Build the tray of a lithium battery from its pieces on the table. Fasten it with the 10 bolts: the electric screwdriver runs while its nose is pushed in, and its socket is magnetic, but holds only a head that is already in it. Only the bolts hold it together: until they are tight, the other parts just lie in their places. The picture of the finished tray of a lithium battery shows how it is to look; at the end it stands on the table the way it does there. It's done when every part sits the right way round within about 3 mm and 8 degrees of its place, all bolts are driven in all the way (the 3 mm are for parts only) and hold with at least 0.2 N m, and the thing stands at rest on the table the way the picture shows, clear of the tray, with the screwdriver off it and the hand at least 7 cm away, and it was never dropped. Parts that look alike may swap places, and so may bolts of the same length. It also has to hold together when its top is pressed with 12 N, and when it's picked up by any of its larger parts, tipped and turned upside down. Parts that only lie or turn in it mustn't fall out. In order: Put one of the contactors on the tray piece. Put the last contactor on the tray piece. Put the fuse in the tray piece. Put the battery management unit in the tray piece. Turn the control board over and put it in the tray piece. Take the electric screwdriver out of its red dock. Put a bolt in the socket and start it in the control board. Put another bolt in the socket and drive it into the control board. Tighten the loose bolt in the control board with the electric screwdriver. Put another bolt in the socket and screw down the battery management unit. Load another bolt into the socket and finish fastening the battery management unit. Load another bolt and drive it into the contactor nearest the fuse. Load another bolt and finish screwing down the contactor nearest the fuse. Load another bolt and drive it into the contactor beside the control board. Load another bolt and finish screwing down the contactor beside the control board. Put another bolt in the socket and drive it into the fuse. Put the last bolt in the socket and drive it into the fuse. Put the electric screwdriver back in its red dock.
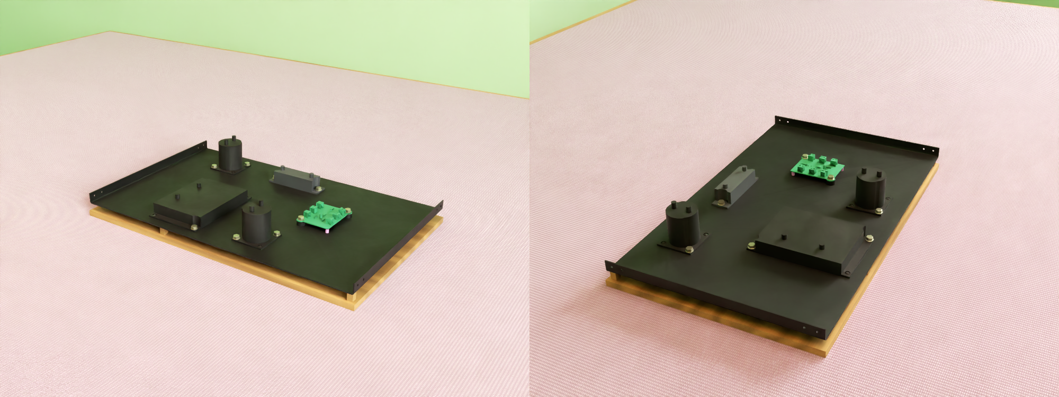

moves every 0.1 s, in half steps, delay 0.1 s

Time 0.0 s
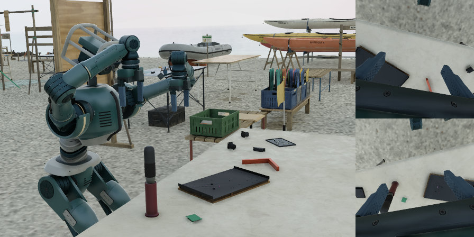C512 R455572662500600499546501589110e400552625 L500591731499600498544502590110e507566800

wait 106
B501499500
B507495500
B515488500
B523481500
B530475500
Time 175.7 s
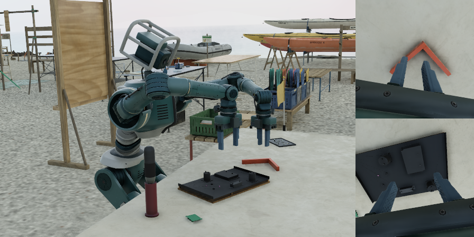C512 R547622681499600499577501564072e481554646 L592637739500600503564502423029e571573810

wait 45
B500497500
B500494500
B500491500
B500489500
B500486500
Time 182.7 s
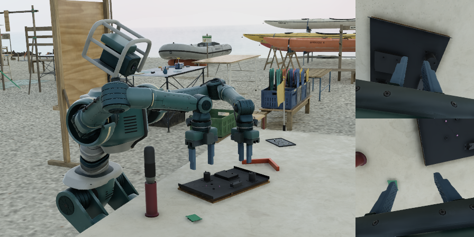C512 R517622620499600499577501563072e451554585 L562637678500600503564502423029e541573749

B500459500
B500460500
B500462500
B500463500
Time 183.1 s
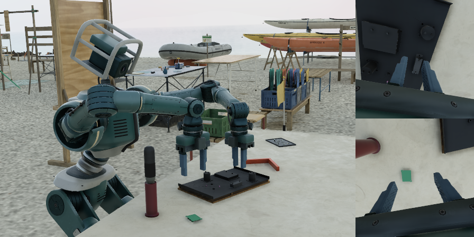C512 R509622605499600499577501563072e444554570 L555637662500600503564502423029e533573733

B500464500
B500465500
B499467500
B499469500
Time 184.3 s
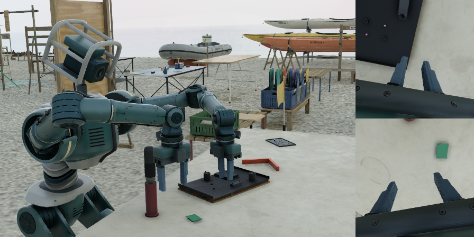C512 R494622572499600499577501563072e428554538 L539637630500600503564502423029e518573701

B500491500
B500494500
hold
hold
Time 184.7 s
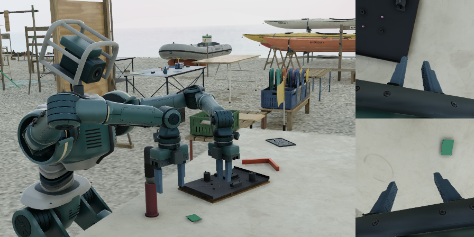C512 R492622569499600499577501563072e426554534 L537637627500600503564502423029e516573698

hold
hold
hold
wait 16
R500500500500500500484
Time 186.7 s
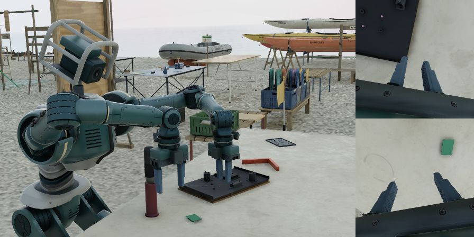C512 R492622569499600499577501563072e426554534 L537637627500600503564502423029e516573698

R503504506500502500500 L498498504
R510510515500504500500 L493496509
R521522530500508500500 L486490519
R533534546500514500500 L481486528
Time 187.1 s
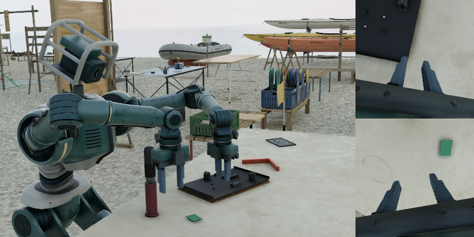C512 R493623571499600499579502562056e428555535 L536636628500600503564502423029e516573699

R542544559500518500500 L471480541
R549548566500520500500 L464476552
R549546568500520500500e565516553 L457470562
R543542563500518500500 L450466569
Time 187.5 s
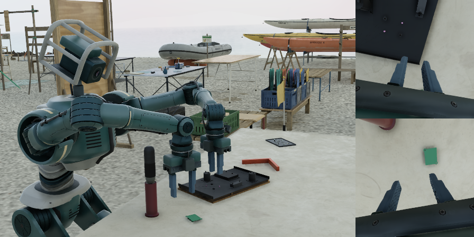C512 R502632583498600499586502551056e439558542 L530632637500600502564502423029e515571708

R533532548500514498500 L448462573
R523522531500510498500 L446462575
R512512515 L446462575
L446464573
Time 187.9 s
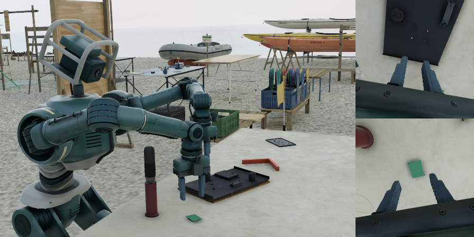C512 R509638592498600499590502543056e449561551 L519624652500600502564501423029e510568724

L450468567
L455470562
L462476552
L469480543
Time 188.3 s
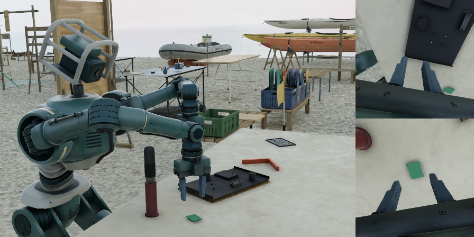C512 R509639592499600499590502543056e449562552 L509618666501600502564501423029e503569739

L479484530
L486490519
L493496509
hold
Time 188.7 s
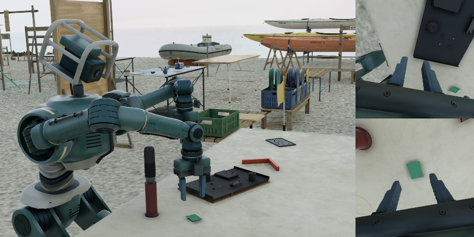C512 R509639592499600499590502543056e449562552 L505615672500600502564502423029e498570745

hold
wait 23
R500502500
R500506500
R500512500
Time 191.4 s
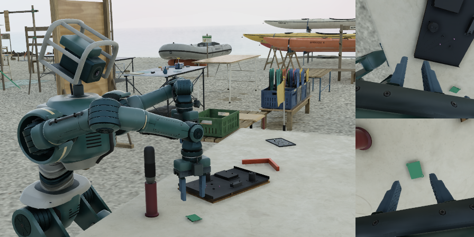C512 R509639592499600499590502543056e449562552 L505615672500600503564502423029e498570745

R500518498500498500500
R500526498
R502532496500496500500
R502536498
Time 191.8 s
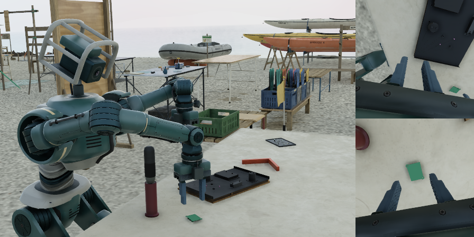C512 R509642592499600499590502544056e450564552 L505615672500600503564502423029e498570745

R500536498500498500500
R500534498500498500500
R500530498
R502526500
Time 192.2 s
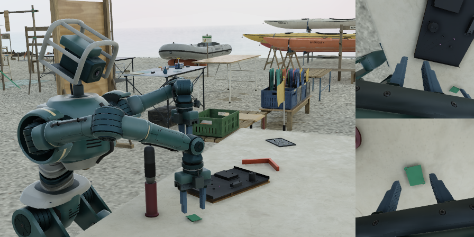C512 R509650592499600499589502545056e451568552 L505615672500600503564502423029e498570745

R500522500
R500518500
R500514500
R500512500
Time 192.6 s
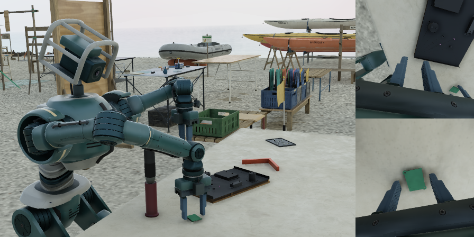C512 R509655591498600499589502546056e453571552 L505615672500600503564502423029e498570745

R500508500
hold
hold
R500500502500500500496
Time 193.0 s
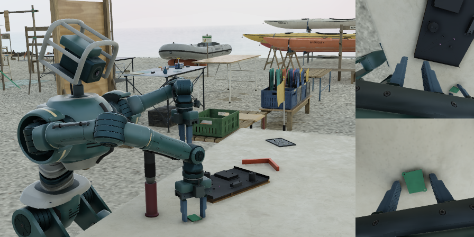C512 R509656591498600498589502546056e453571552 L505615672500600503564502423029e498570745

hold
R500500500500500500496
hold
R500500500500500500496
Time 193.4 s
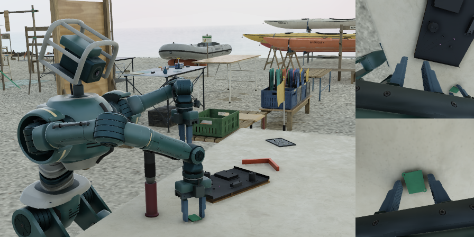C512 R509656592498600498589502546050e453571552 L505615672500600503564502423029e498570745

hold
R500500500500500500496
hold
R500500500500500500496
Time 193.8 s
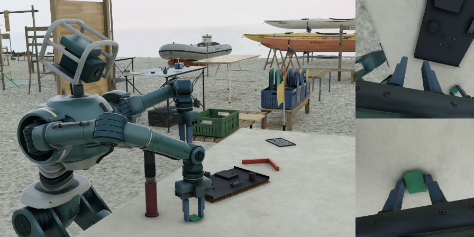C512 R509656592498600498589502546042e453571552 L505615672500600503564502423029e498570745

hold
R500500500500500500496
hold
R500500500500500500496
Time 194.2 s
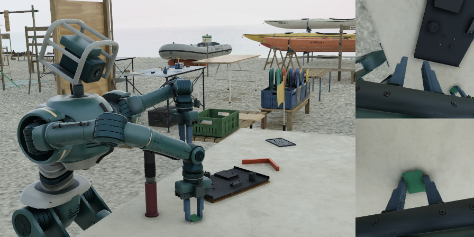C512 R509656592498600498589502546034e453571552 L505615672500600503564502423029e498570745

hold
R500500500500500500496
R500496500
R500490500e498488502
R500472500
R500452500
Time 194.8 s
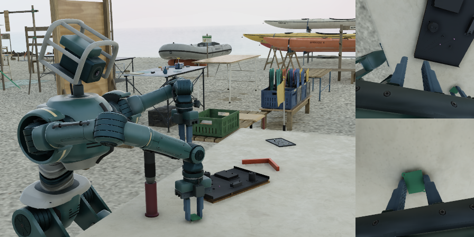C512 R509656592499600499589502546033e453571552 L505615672500600503564502423029e498570745

R500432500
R498422500
R498432500
R500452500
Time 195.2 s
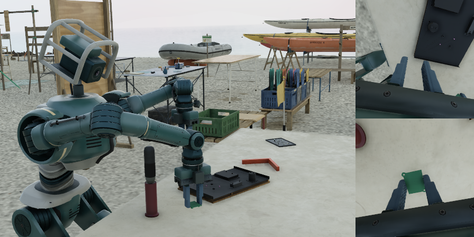C512 R509643592499600499589502546033e450564552 L505615672500600503564502423029e498570745

R502478500
hold
R500500500
hold
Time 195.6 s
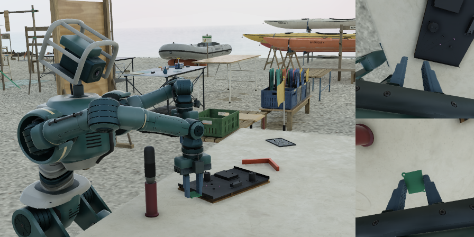C512 R509636592498600499589502546033e449561552 L505615672500600503564502423029e498570745

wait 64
L500500500498500502533
R500494500502506498500 L499500494496498504500
R500488500504514498500 L499502488491498505500
R500478502508528499500e489484495 L499504476485496508500
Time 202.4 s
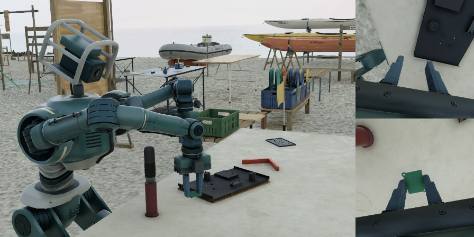C512 R509636592499600499590501543033e449561551 L505615671498600500565501424048e498570746

R500468502510542497500 L498506466477494512500
R500456504516558498500 L497508453468490519500e493512511
R499446506520568500500 L496510441459488524500
R499442508524578503500 L497510431453486529500
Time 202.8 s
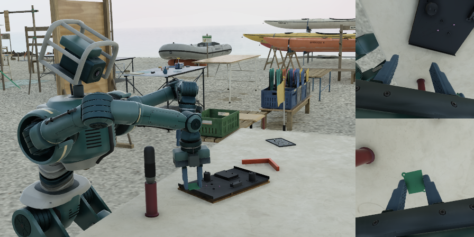C512 R509628592502600509599497510033e445557549 L504616663488598482569495428062e498572747

R499438508528586503500e464468482 L496510425448486533500
R497444508529588507500 L497508421448486535500
R495450508531588511500 L497506419446486536500
R495464510534588516500 L497506421446488538500
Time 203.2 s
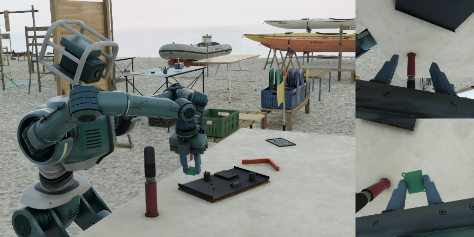C512 R509615594510596527583507445033e437551545 L503619645468576443579487440062e497580749

R495472510536586518500 L496506423447488541500
R493484511538584522500e470488483 L498504423449490541500
R493490511538582524500 L500502426449492541500
R491496511539580528500 L499502434454494537500
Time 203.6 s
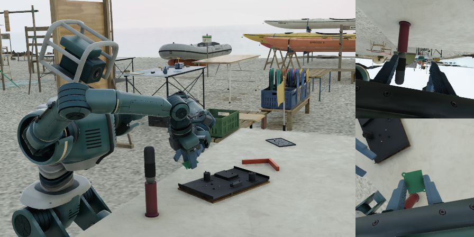C512 R508611596517589542541532415033e432549541 L502619631457544421585490448062e500586746

R491498509543580533500 L500502442458494534500
R489498509544578537500 L501500452465496528500
R491496511546574539500 L502502464473498523500
R491494511546570541500 L501500476482498516500
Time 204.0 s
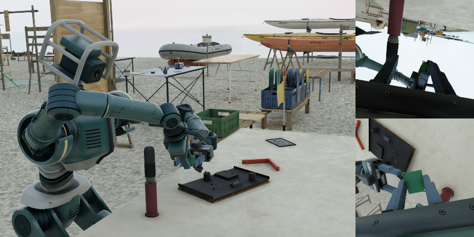C512 R506610598525579556481561423033e426549538 L502620619453510412588497453062e504599739

R489494511548568543500e477498487 L498500486489498511500
R489496511549566548500 L499500492
R491496511551562550500
R491496509552560554500 L500500500498500500500
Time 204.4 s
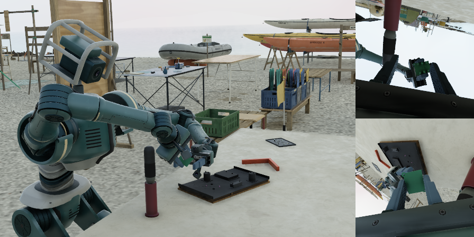C512 R504609600532566568431565469033e421549535 L502620617454501411589499454062e504605736

R489496509552556556500
R489494509554552556500
R491494509556548558500
R491494509556546560500
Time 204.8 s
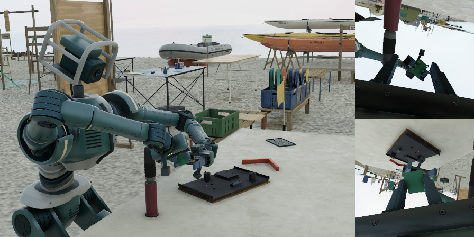C512 R501609602538551577408533523033e418552531 L502620617454500411589499454062e504605736

R489496509556542562500
R489500509557538565500
R491506507559534565500
R493512505559528567500
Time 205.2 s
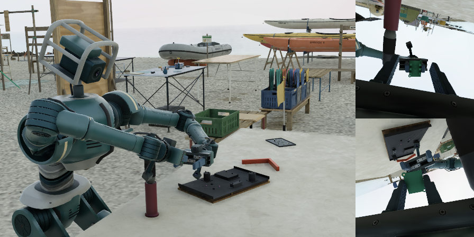C512 R499608604542536584418475552033e416557528 L502620617454500411589499454062e504605736

R494518503559524567500
R496526504559522569500e504554484
R495530506559518569500
R498530504557514565500
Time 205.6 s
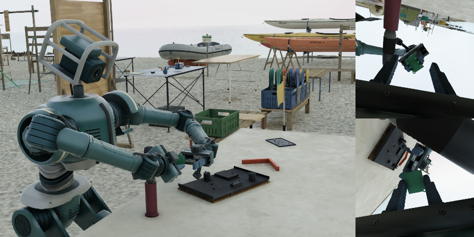C512 R498613605543520588453421540033e416567524 L502620617454500411589499454062e504605736

R500528502552510558500e507556493
R500526502543508549500 Le502494498
R498520500534506538500
R498512500523502527500
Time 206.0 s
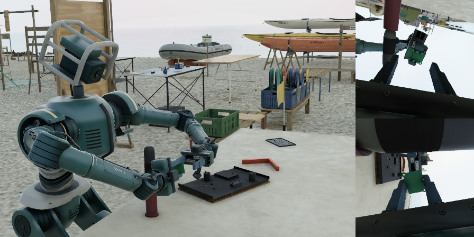C512 R498618605545505589492401510033e418577523 L502619617454500411589499454062e504605736

R498510500514500518500
hold
hold
R500500500500500500500
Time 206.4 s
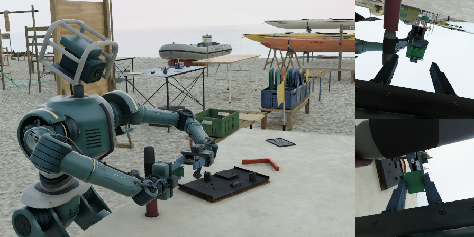C512 R497620606545502589502400501033e419580523 L502620617454500411589499454062e504605736

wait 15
L498500498
L497500494
L493500487
L492500481
L491500475502500500500
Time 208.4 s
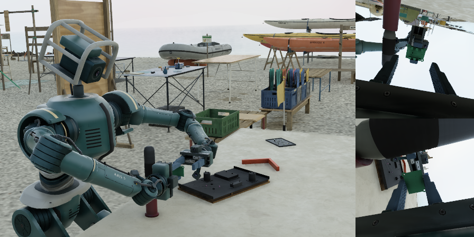C512 R497620606545502589502400501033e419580523 L501620615454500411589499454062e505605735

L489500471
L487500468
L487500470500500502500
L489500475
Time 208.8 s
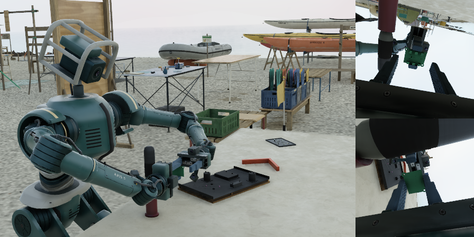C512 R497620606545502589502400501033e419580523 L499620609453501412588499453062e507606731

L490500479
L492500483
L493500487
L495500491
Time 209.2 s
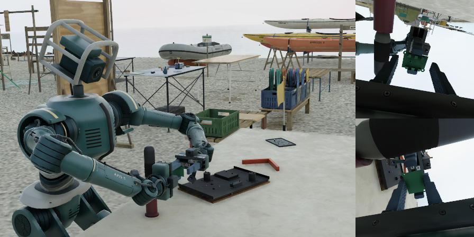C512 R497620606545502589502400501033e419580523 L497620605454500411589500454062e508607727

L497500494
hold
hold
L500500500500500500496
